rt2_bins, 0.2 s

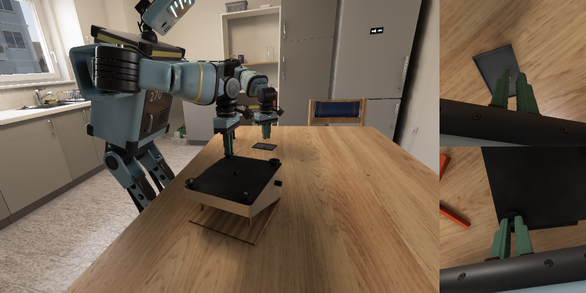R 474 -243 149, 0 0 -100, -18 -98 0, 8. L 571 165 72, 0 -1 -100, -76 -66 0, 12. Base. Camera 652 -931 419, -27 90 -34, 96 27 -7

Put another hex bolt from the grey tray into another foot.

0 128 128 128 128 128 128 201 128 128 128 128 128 128 228 128 128 128
